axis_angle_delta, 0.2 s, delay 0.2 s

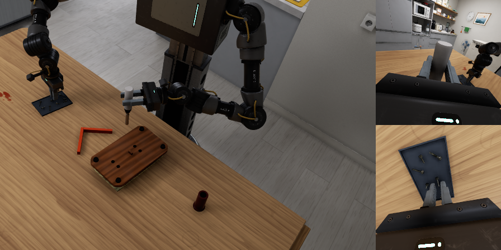R 391 -416 30, 0 0 -100, -39 -92 0, 13. L 470 -13 304, 66 -75 -3, -75 -66 0, 30. Base. Camera 1307 457 1250, -66 -17 -73, -42 89 17

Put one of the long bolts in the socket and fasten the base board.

right position: -0.1 0.0 -0.6
left position: 0.0 0.0 0.1; gripper: 0.0
base: 0.0 0.0 0.0
